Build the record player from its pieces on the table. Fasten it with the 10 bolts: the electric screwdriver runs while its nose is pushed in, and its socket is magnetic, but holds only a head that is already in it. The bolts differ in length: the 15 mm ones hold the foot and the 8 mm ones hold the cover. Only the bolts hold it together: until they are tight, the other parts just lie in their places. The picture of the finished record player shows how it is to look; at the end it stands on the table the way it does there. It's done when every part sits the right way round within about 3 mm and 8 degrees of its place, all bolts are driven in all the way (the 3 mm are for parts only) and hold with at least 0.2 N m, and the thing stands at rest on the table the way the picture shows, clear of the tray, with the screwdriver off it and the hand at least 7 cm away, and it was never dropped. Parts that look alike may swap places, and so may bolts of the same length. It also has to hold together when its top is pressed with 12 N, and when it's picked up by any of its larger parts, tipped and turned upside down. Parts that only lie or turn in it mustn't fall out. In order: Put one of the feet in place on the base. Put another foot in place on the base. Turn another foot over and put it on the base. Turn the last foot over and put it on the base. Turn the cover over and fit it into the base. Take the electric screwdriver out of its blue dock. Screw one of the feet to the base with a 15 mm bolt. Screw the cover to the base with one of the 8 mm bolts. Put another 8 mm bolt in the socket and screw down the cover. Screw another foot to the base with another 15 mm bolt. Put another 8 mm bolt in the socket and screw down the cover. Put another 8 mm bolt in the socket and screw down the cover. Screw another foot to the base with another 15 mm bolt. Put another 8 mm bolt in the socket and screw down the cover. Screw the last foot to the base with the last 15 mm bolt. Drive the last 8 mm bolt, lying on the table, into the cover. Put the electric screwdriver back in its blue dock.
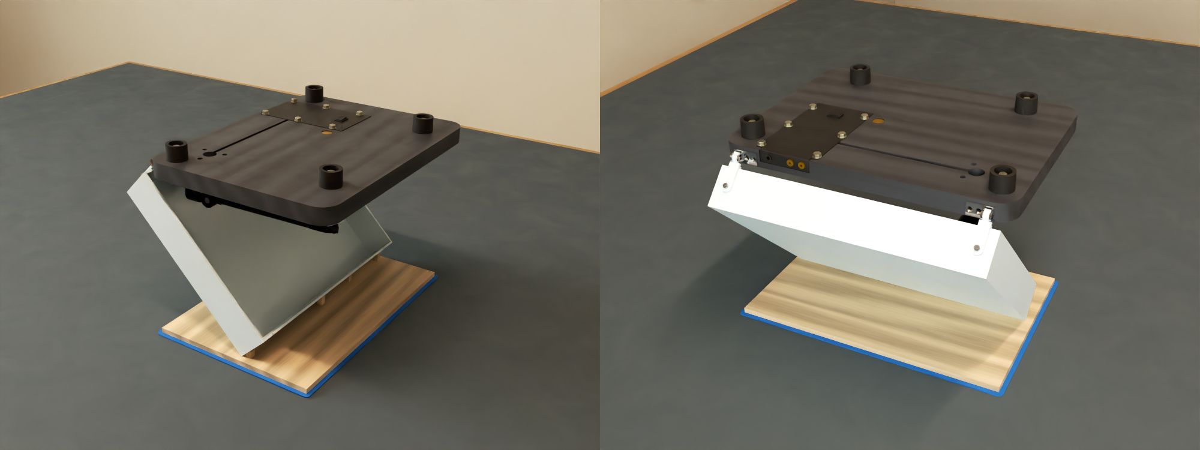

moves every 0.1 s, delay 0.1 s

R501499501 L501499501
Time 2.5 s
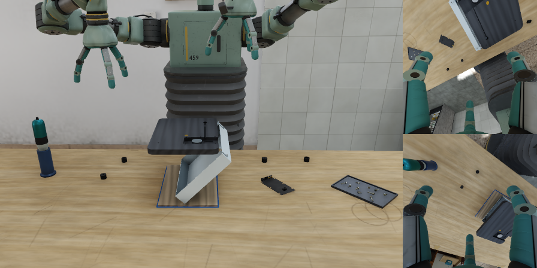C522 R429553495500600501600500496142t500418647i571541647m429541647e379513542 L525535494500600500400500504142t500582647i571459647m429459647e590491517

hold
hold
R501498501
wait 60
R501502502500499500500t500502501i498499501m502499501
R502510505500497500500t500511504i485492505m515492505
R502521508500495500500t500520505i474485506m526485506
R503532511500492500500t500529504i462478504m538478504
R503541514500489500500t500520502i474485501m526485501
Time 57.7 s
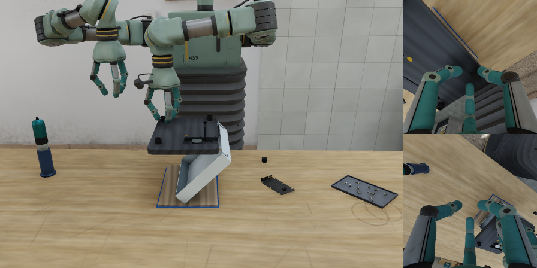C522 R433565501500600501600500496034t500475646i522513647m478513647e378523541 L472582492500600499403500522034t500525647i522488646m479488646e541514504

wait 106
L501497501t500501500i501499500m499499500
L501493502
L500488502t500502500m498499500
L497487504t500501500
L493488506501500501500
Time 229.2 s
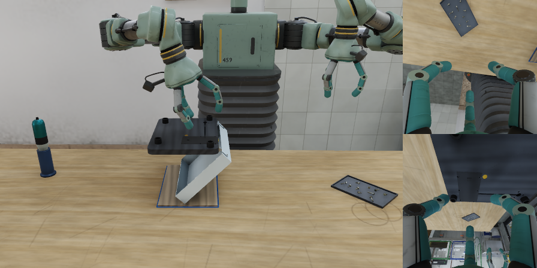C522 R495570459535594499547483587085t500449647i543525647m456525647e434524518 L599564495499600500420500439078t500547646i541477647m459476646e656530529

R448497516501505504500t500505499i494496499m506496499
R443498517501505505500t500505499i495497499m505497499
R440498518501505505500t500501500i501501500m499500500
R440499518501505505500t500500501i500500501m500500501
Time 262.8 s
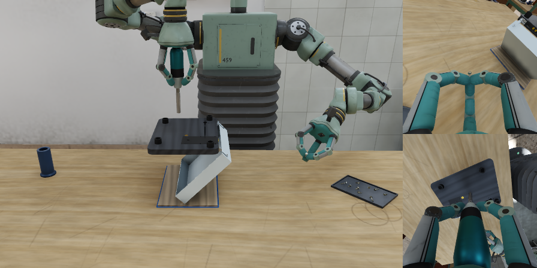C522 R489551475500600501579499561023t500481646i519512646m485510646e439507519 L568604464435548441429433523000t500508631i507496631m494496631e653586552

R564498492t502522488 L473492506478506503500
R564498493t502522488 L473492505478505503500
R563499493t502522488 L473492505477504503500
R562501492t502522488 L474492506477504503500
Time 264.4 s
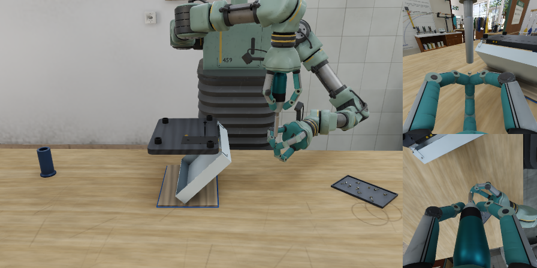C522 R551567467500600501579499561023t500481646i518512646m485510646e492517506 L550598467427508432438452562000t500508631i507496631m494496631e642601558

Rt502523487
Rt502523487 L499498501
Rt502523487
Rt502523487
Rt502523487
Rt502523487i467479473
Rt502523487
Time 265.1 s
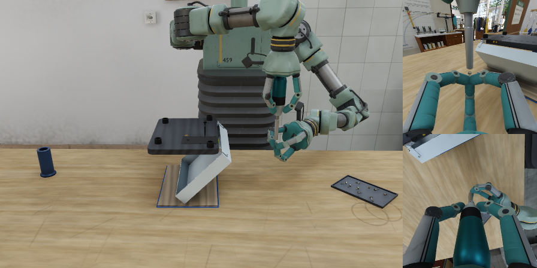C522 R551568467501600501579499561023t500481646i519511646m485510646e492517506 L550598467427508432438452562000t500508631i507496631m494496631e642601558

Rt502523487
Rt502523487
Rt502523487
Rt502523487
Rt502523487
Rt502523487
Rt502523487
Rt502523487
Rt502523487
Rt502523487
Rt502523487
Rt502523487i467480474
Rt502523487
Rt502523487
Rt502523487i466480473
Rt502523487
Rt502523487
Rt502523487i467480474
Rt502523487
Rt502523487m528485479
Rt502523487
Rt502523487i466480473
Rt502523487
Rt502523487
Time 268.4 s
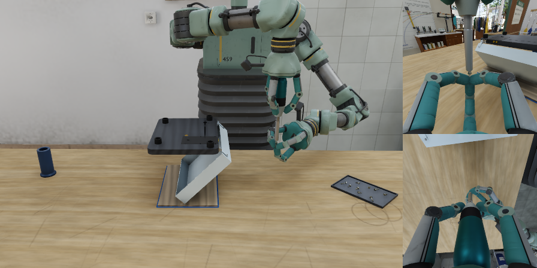C522 R551569467502600502556497583023t500481646i518511646m484509646e492518506 L550598467427508432438452562000t500508631i507496631m494496631e641600558

R499500502500484500500t502523487
R499500502500485500500t502523487
R499500502500485500500t502523487
R499500502500485499500t502523487
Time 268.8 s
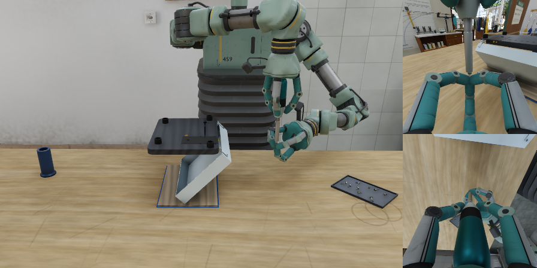C522 R551570467502600502539497592023t500481646i518511646m484509646e492517506 L550598467427508432438452562000t500508631i507496631m494496631e641600558

R499500502500501500500t502523487
R498499501499525500500t502523487
R498499501499546501500t502523487
R498499502499556502500t502523487
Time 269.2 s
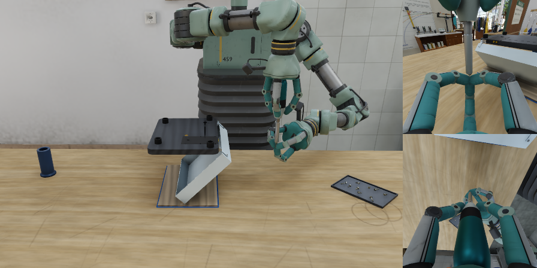C522 R551570467502600501555498583023t500481646i518511646m484509646e491518506 L550598467427508432438452562000t500508631i507496631m494496631e641600558

R499499503500558502500t502523487
R501499503499558502500t502523487
R501499503498558502500t502523487i467479474
R501499503498558502500t502523487
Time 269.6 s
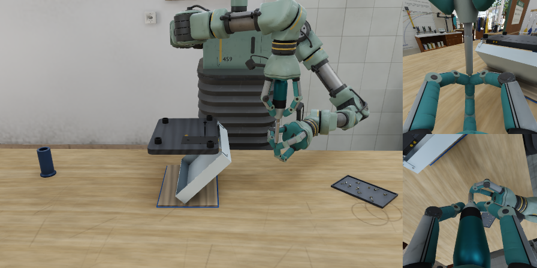C522 R552570467499600500596501529023t500481646i518511646m485509646e492520506 L550598467427508432438452562000t500508631i507495631m494496631e641600558

R501499503498557502500t502523487 Li496503498m503502498
R500500503498555502500t502523487e510511500 Lt500497498i496503497m504502497
R500500503498544502500t502523487 Li495503497m505503497
R500499503498530501500t502523487 Lt500496497i494504495m506503496
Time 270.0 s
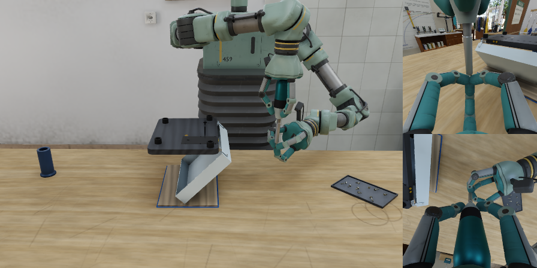C522 R552571467496600499594503465023t500481646i518511646m485509646e495523506 L550598467427508432438452562000t500508632i507496632m493496631e641600558

R500498502498509501500t502523486i467480474
R499497502499490501500t502523486 Lm506504496
R499497502500477500500t502523487
R499496501501471500500t502523487
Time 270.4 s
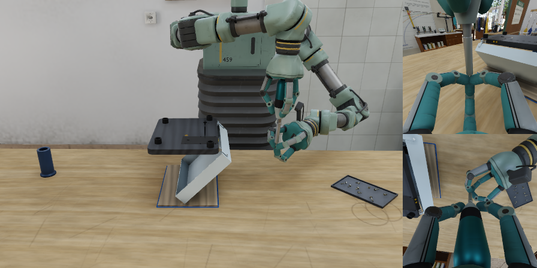C522 R552571468495600498594504466023t500481646i518511646m485509646e495522506 L550598467427508432438452562000t500508632i507496632m493496631e641600558

R499497501501464500500t502523487
R499498501502454500500t502523487
R499499502502446500500t502523487
R499500502502443500500t502523487
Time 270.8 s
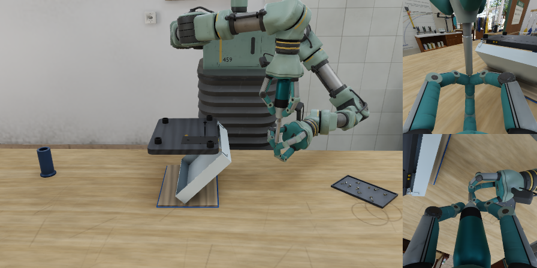C522 R552570467496600498599504516023t500481646i518511646m485509646e494520506 L550598467427508432438452562000t500508631i507496632m494496631e641600558

R499499502502442500500t502523487 Li494504496
R498499501502442500500t502523487m528485480
R498499501502442500500t502523487
R498499502502442499500t502523487i467479474
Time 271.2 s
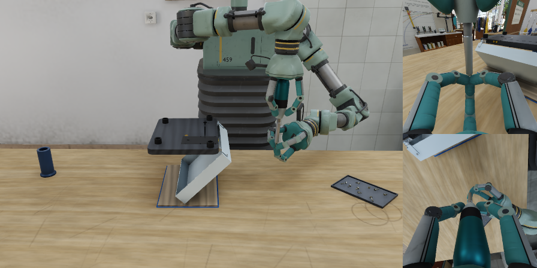C522 R552571468498600499559502581023t500481646i518511646m485509646e493517506 L550598467427508432438452562000t500508632i506496632m493496631e641600558

R498499502502443499500t502523487
R499499501502445500500t502523487
R499499501502449500500t502523487e505500501 Lt500497498i496503497m504502497
R500499501502454500500t502523487
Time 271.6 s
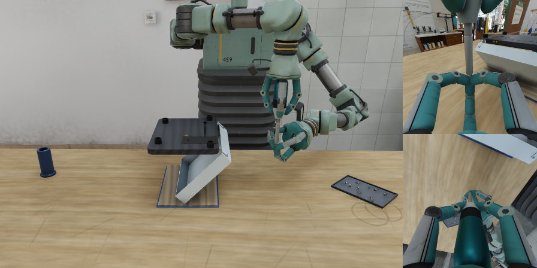C522 R552571468498600500506500600023t500481646i518511646m485509646e494515507 L550598467427508432438452562000t500508632i506496632m493496631e641600558

R499500502501463500500t502523487 Lt500497499i497503498m503502498
R499500502501472500500t502523487
R498499502500483500500t502523487 Lm504502498
R499496502t502523487 Li497503497
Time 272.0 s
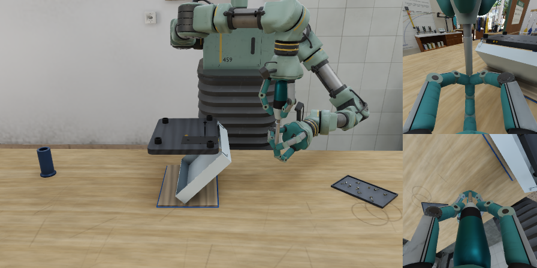C522 R552571468498600501469498595023t500481646i518511646m485509646e494515507 L550598467427508432438452562000t500508632i506496632m493496632e641600558

R499493502t502523487
R499489502t502523487
R499487501500500499500t502523487 Lt500497498
R499486501t502523487
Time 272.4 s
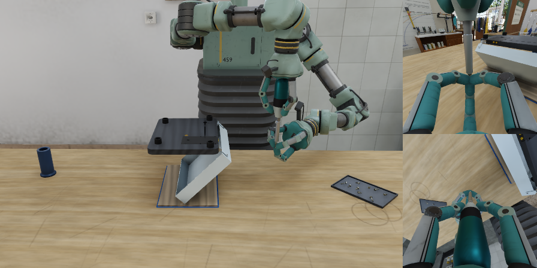C522 R552569468498600501467499594023t500481646i518511646m485509646e494513507 L550598467427508432438452562000t500508632i507496632m493496632e641600558

R499489501t502523487
R499492502t502523487
Rt502523487
Rt502523487
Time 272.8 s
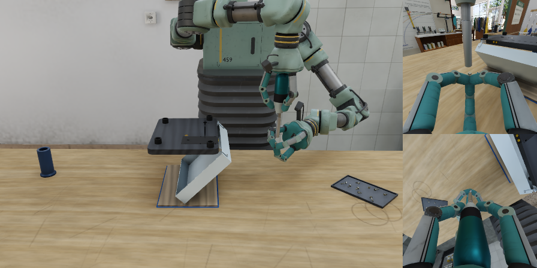C522 R552566468499600501467499594023t500481646i518511646m485509646e494512508 L550598467427508432438452562000t500508632i507496632m493496632e641600558

Rt502523487
Rt502523487
Rt502523487
Rt502523487
Rt502523487
Rt502523487
Rt502523487
Rt502523487
Rt502523487
Rt502523487
Rt502524487
Rt502524487
R498498502500497500500t502523487
R498500502500492501500t502524487
R499501502500486501500t502524487
R499502502500483501500t502524487
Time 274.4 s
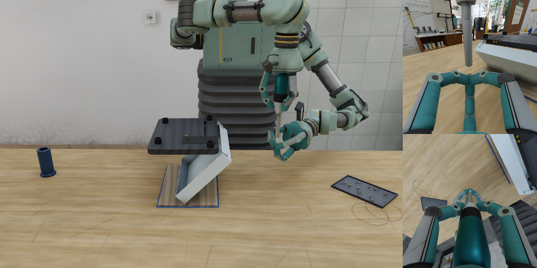C522 R552567468498600501462498592023t500481646i518511646m485509646e495512508 L550598467427508432438452562000t500508632i507496632m493496632e642600558

R500502502500481501500t502524487
R499503503500481501500t502524487
R499503503500481501500t502524487
R499503503500482500500t502524487
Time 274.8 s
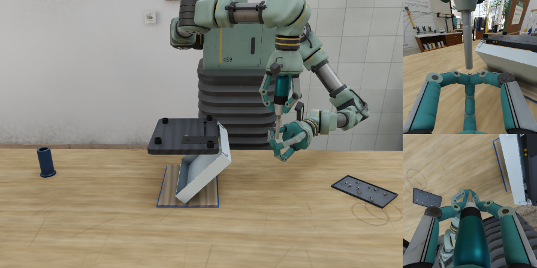C522 R552568468497600500442498582023t500481646i518511646m485509646e495512508 L550598467427508432438452562000t500508632i507496632m493496632e642600558

R499502502500483500500t502524487
R499502502500485500500t502524487
R498501501500485500500t502524487
R499501502501484500500t502524487
